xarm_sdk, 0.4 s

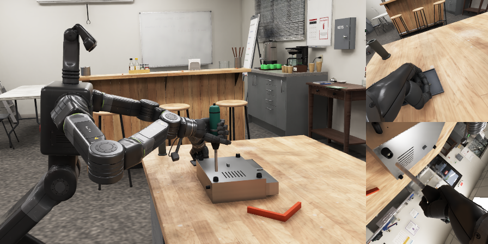R 573 -313 998, 86 -50 -9, 48 85 -20, 0, tips 37 64 103, 20 34 73, 6 33 73, -9 28 70, -20 27 69. L 606 187 759, 38 2 -93, 11 -99 2, 0, tips 18 -41 106, 19 -54 108, 7 -44 74, -10 -40 66, -21 -39 59. Base. Camera 179 -1571 1303, 17 97 -19, 98 -18 -4
right.set_servo_cartesian([573.5, -312.6, 998.2, -114.3, 77.6, -144.2])
right.set_gripper_position(0)
right.move_thumb(36.9, 64.4, 102.7)
right.move_index(19.7, 34.1, 73.3)
right.move_middle(5.5, 32.5, 73.3)
right.move_ring(-8.7, 27.9, 70.2)
right.move_little(-20.1, 27.2, 69.4)
left.set_servo_cartesian([605.6, 186.8, 759.0, 178.7, -22.0, 6.6])
left.set_gripper_position(0)
left.move_thumb(17.6, -40.6, 106.3)
left.move_index(19.0, -53.6, 107.9)
left.move_middle(6.7, -43.8, 74.0)
left.move_ring(-9.7, -40.3, 65.6)
left.move_little(-21.2, -39.5, 59.1)
base.move(0.0, 0.0, 0.0)

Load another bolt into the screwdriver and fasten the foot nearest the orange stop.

right.set_servo_cartesian([573.8, -312.3, 998.7, -115.9, 77.4, -145.8])
right.move_thumb(33.9, 74.4, 96.5)
right.move_index(22.3, 44.1, 53.3)
right.move_middle(5.4, 44.5, 54.3)
right.move_ring(-10.6, 42.0, 48.3)
right.move_little(-23.1, 41.2, 48.4)
left.set_servo_cartesian([606.3, 187.2, 762.3, 178.6, -21.9, 6.6])
left.move_thumb(18.6, -45.5, 103.2)
left.move_index(20.1, -47.9, 104.6)
left.move_middle(6.7, -43.9, 69.4)
left.move_ring(-9.7, -40.3, 61.6)
left.move_little(-20.2, -39.5, 55.6)
base.move(-0.1, 0.2, 0.0)
